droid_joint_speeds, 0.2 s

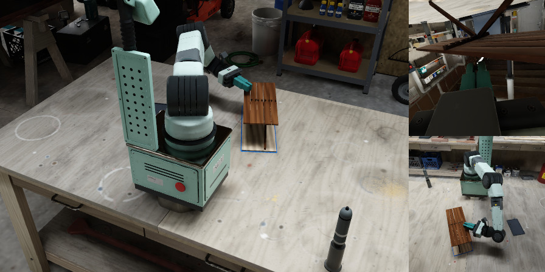R joints -27 81 -13 58 -43 104 -38, 499 -21 157, -32 -94 -13, 95 -32 0, 6. Camera -927 -554 1003, 72 37 -58, 45 -89 -1

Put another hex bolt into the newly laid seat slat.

[-0.02, -0.06, 0.01, 0.16, 0.02, -0.07, 0.08, 1.00]
